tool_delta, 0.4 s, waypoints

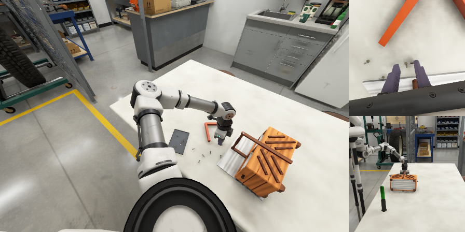R 265 653 381, 15 98 -11, 59 0 81, 30. Base. Head 5 49. Camera 682, 0 76 65, 100 0 0

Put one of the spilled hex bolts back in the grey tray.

R502508491501498508500 B500500500
